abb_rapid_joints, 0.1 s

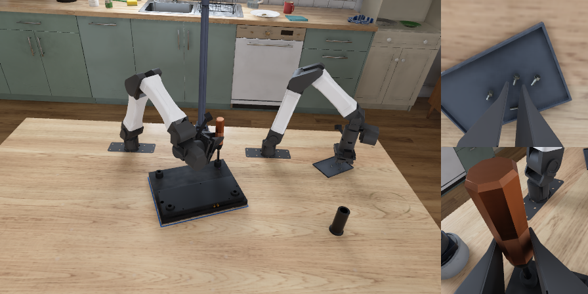R joints 44 24 98 61 22 87, 196 74 172, -66 65 -37, 70 71 0, 31. L joints -69 11 115 54 90 -79, 123 592 24, 0 0 -100, 16 99 0, 14. Camera 1206 47 850, -81 3 -58, 0 100 5
T_ROB_R: MoveAbsJ [43.9,23.7,98.4,61.2,21.6,86.5], vmax, fine, tool0;
T_ROB_R: g_MoveTo 31.4;
T_ROB_L: MoveAbsJ [-69.5,10.8,115.3,53.6,90.0,-78.9], vmax, fine, tool0;
T_ROB_L: g_MoveTo 14.0;

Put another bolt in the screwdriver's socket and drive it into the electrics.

T_ROB_R: MoveAbsJ [43.9,23.8,98.3,61.3,21.6,86.4], vmax, fine, tool0;
T_ROB_R: g_MoveTo 21.4;
T_ROB_L: MoveAbsJ [-69.6,11.0,115.9,53.0,90.1,-79.3], vmax, fine, tool0;
T_ROB_L: g_MoveTo 13.8;
